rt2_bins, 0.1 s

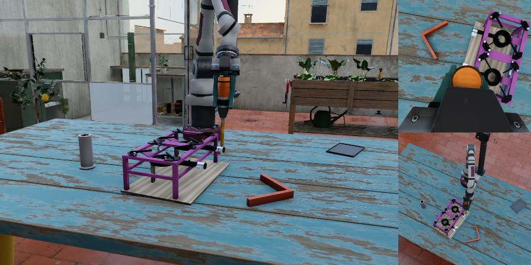R 387 157 210, 45 3 -89, 7 -100 0, 35. Camera 1343 339 364, -94 -25 -24, -26 97 1

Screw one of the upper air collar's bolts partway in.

0 128 128 128 128 128 128 176
